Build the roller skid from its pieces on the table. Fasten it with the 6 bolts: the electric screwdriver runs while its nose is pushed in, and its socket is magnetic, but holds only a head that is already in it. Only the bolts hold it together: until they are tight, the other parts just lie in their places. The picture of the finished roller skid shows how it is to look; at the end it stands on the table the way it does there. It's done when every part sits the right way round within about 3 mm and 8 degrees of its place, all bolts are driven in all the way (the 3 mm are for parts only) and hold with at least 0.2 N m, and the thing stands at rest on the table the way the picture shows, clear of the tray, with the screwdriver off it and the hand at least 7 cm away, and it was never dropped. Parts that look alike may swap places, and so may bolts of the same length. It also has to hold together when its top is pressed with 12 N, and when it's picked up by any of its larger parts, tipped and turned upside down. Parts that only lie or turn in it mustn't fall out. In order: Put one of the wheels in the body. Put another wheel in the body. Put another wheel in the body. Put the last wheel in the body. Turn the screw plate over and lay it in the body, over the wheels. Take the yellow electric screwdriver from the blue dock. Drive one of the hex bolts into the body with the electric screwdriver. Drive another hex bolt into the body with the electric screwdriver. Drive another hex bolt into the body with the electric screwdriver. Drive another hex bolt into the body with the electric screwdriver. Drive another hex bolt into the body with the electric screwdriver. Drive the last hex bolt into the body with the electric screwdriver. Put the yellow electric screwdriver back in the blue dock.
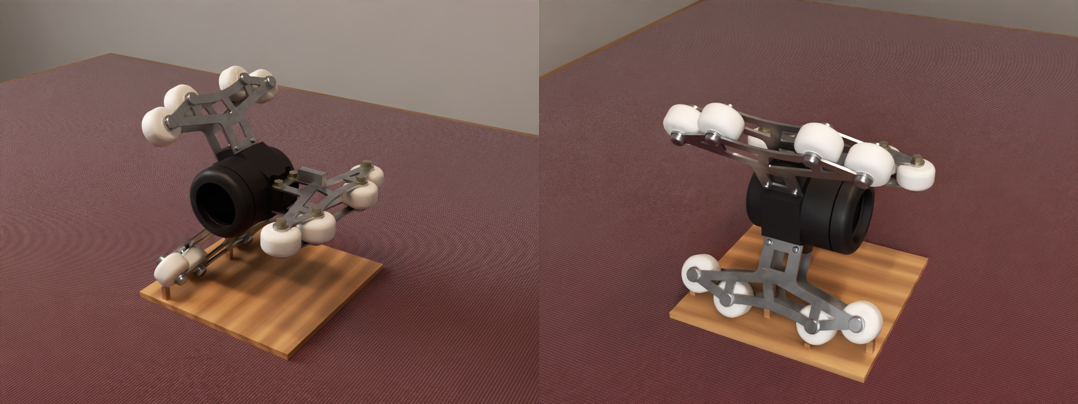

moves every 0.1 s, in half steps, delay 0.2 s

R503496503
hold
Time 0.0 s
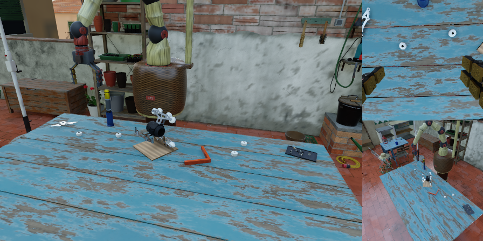C524 R374587561500600500597500478132e420438610

hold
hold
hold
R503498500
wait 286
R503498503
R503508503e499514496
R501522501e499530496
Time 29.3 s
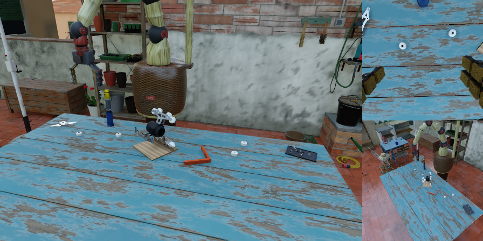C524 R374587561500600500597500478132e420438610

R503536500e499544496
R503544500e499552496
R503552503e499560496
R503558503e499566496
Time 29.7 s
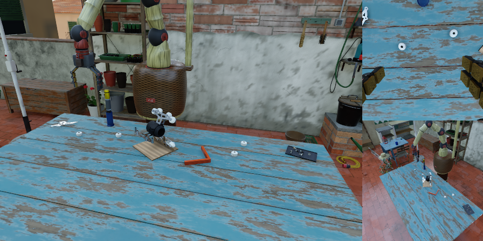C524 R374594561500600500597500478132e420446610

R503562503e499568496
R503562500e499568496
R503558500e499566496
R501550501e500558497
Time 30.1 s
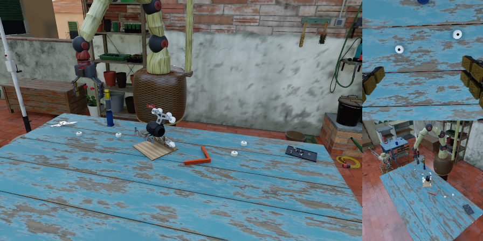C524 R374608561500600500597500478132e420460610

R503542503e500548497
R503530503
R503516503e499524496
R501504501
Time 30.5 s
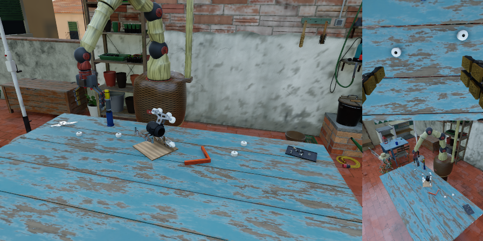C524 R374619561500600500597500478132e420470610

hold
R501494499
hold
hold
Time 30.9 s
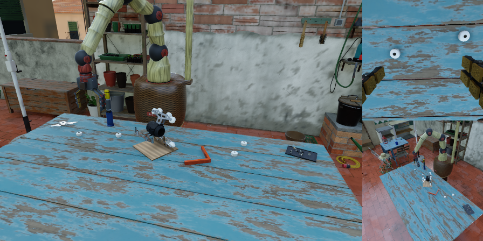C524 R374620561500600500597500478132e420471610

hold
hold
hold
hold
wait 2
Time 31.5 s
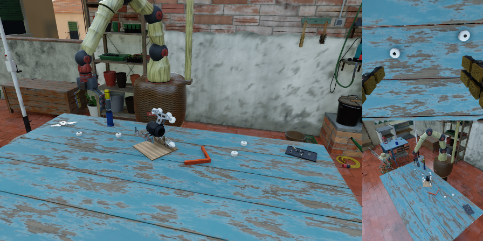C524 R374620561500600500597500478132e420471610

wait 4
R501498501500502500460
R497500503500504500460
R489504502500510500460
R476512503499516501500
R464522503499522501500
R456530502500526500460
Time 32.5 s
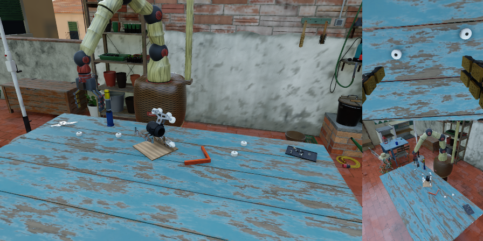C524 R371622561500600500596500470130e418473609

R450534505500528500460
R450534505500530503460
R452536506500530503460
R452542506500530503460
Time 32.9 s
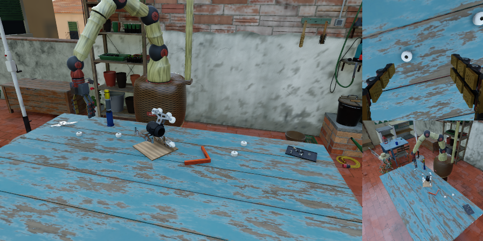C524 R361630561500600500587500451093e409480606

R452550506499528501466
R462552505499522501500
R476548503500516503500
R491532502500508503500
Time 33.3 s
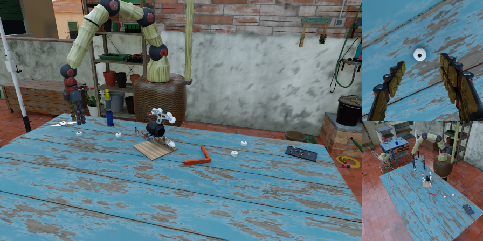C524 R350641562500600500575500434057e400490603

R503518503
R507508502
R506504500500500500500
R503502500
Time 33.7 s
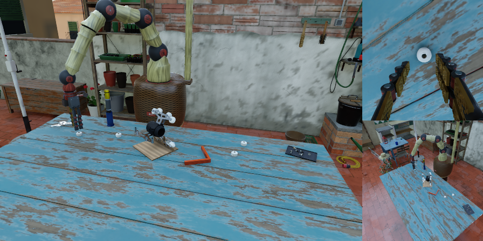C524 R349647562499600500573501431050e397494602

R501502501
hold
hold
hold
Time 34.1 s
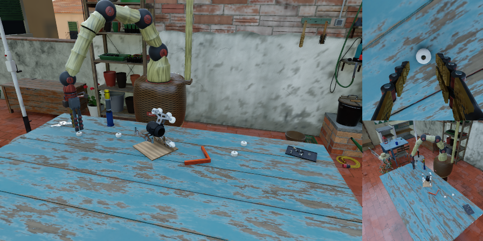C524 R349648562500600500573501431050e397494601

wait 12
R504498502497500503500
R507504505494500505500
R512508510491500508500
R515514513487500512500
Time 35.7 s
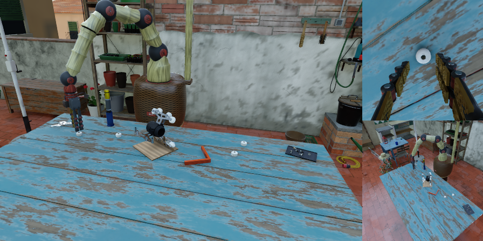C524 R350649562498600498573500431050e397494602

R516518512488500514500
R510518507493500510500
R504516502496500504500
R501514501
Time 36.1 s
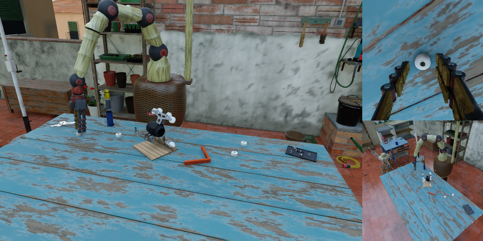C524 R352653564490599491573501431050e399494604

R501514501
R501512501
R503512500
R503506500
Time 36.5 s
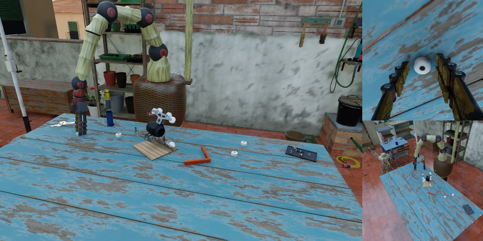C524 R352657564490599490573500431050e398497603

R503502503
hold
R503498503
hold
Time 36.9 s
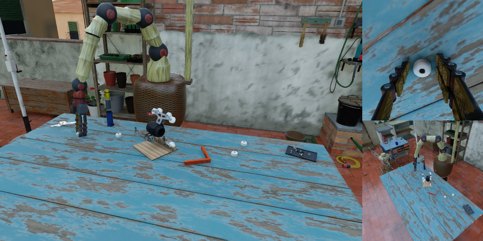C524 R352659564490599490573500431050e397498603

R503498500500500500479
hold
hold
hold
hold
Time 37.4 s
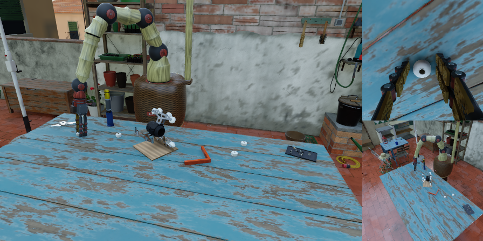C524 R352659564490599490573500431047e397498603

R503496503
hold
hold
hold
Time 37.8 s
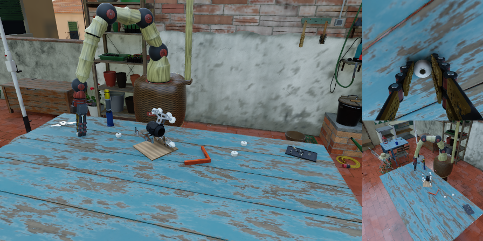C524 R352659564490599490573500431033e397498603

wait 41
R501490501
R501482501
R504472499503504497500
R507460493509510492500
R512454484513514485500
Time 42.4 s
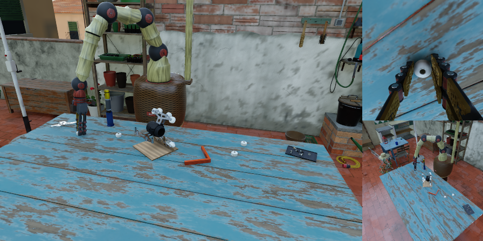C524 R353656564490599491572500430033e398496603

R517458474518518481500
R518464467519522477500
R520470463518522475500
R524478464517522474500
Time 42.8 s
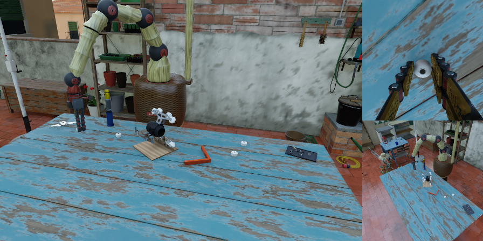C524 R355647559503600503562501421033e399494598

R524482467517522474500
R523484468514522474500
R521488467512522472500
R520492468511524471500
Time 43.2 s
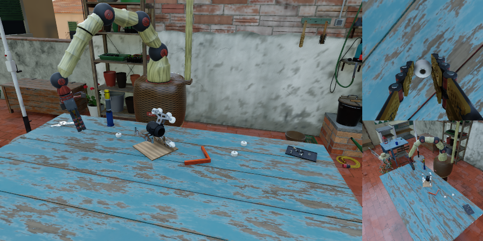C524 R360643551522596514548501412033e395500592

R520494468511524471500
R520494471510522472500
R520494471508522471500
R520496471507524469500
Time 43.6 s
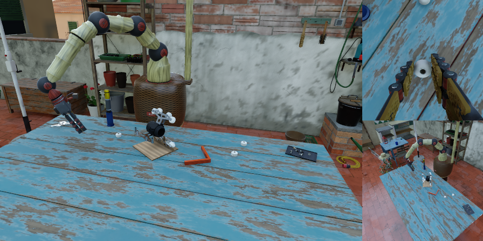C524 R363642544544588517533501406033e389511587

R518498472505524471500
R518498472504522469500
R521498473504522469500
R521502473501524469500
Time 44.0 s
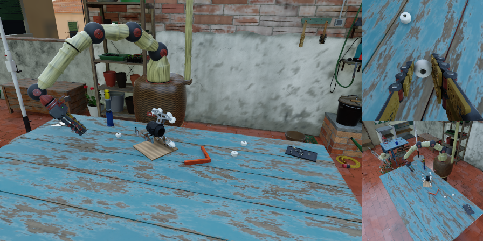C524 R367641537565575512517501401033e382524584

R519504474500524470500
R521506475498524469500
R521508473498524469500
R522512471497524470500
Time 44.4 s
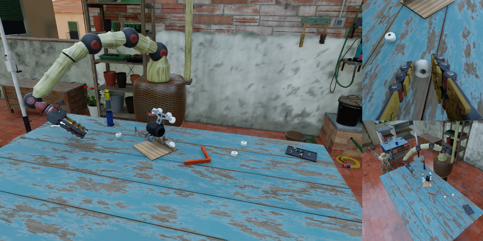C524 R370642530581559501501501400033e377538584

R524516470496522469500
R524522473494522470500
R521528478494522473500
R516530485494520479500
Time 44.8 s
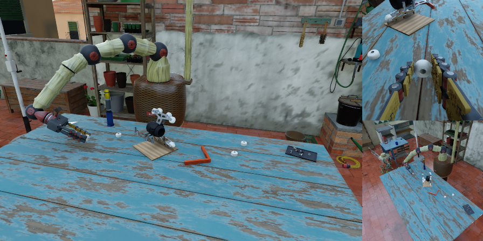C524 R375646524591539486485501401033e375553585

R513530493495514483500
R507524496498510489500
R504520499
R503512500
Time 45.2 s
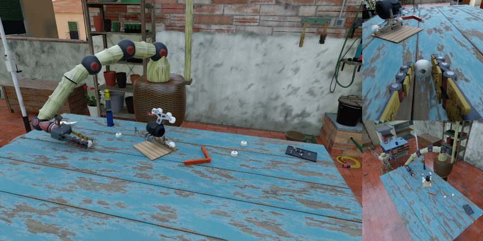C524 R376653521594526476475501403033e374565587

R503506503
R503502503
hold
hold
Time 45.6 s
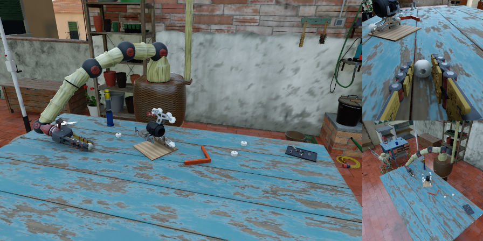C524 R376655521593526475474501403033e374568587

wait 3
R504498502
R506500500
R506500500
R503500500
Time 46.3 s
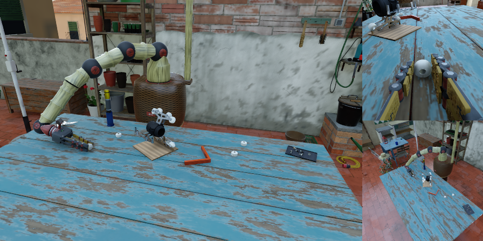C524 R377656521593526475474501403033e374569587

R501500501
R503502503
R503502503
R503500503
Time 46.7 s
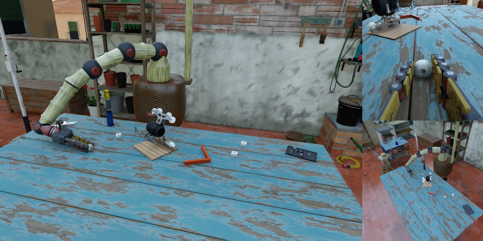C524 R377657521593526475474501403033e374570587

R503496503
hold
hold
hold
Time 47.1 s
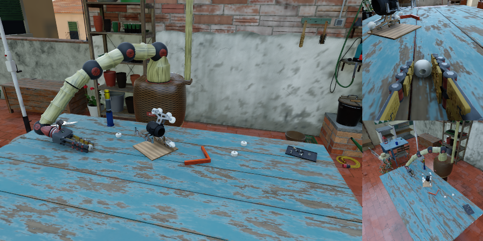C524 R377657521593526475474501403033e374570587

hold
hold
R503496500500500500515
R501496501500500500513
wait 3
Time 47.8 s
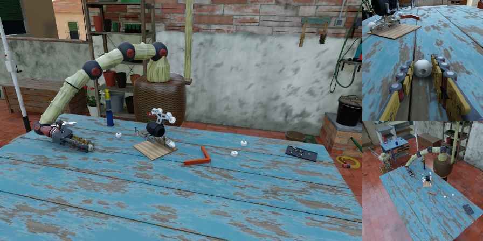C524 R377657521593525475474501403033e374570587

R504496502
hold
hold
hold
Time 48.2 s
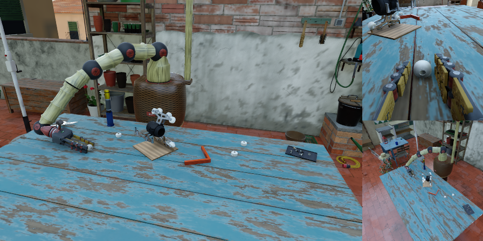C524 R377657521593525475474501403046e374570587

hold
hold
hold
R501496501499500501500
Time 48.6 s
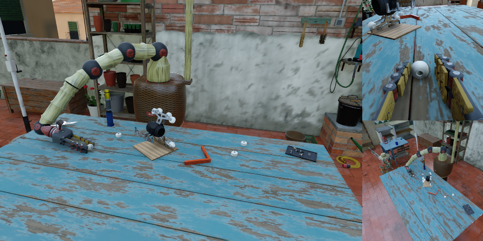C524 R377657521593525475474501403046e374570587

R501494501500500506500
R501494501502500511500
R503490500505502520500
R504488502507500526500
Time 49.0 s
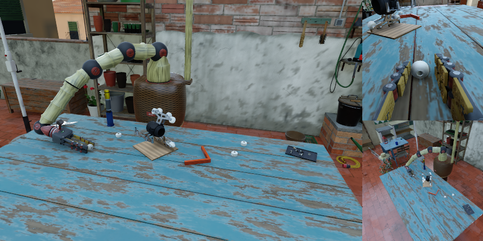C524 R377657521593528475474500403046e374566587

R503486503509500533500
R503488503510500537500
R504484502510498537500
R504486502511498536500
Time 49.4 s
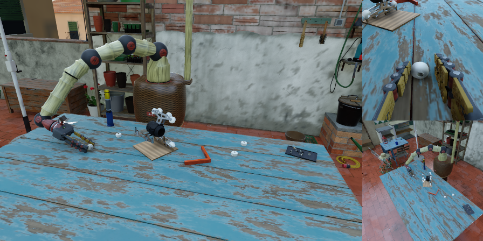C524 R377656521585547476473499404046e376546585

R503488500513500537500
R504488502513500537500
R507488502511498536500
R507488499510498537500
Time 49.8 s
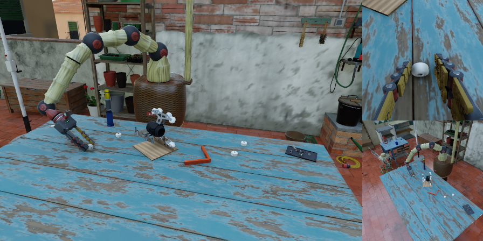C524 R378654521569570481473500404046e384527583

R507490499510500537500
R508492500511500536500
R508494500511498536500
R509494498513498537500
